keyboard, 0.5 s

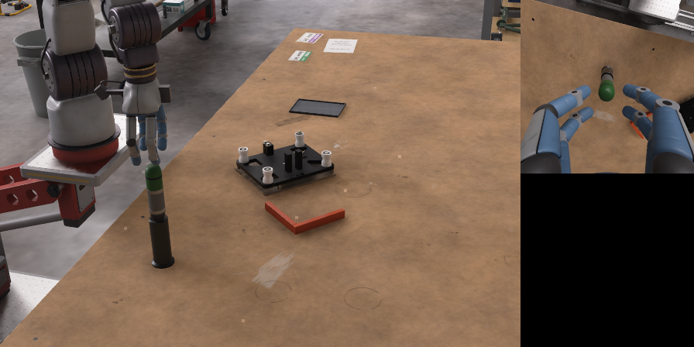R -240 669 1386, 0 100 0, 8 0 100, 46, tips 19 -31 147, 18 31 147, -18 31 147, -18 -30 146. Base. Camera 928, -2 46 89, 100 4 0

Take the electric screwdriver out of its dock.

> d2 f19 s2
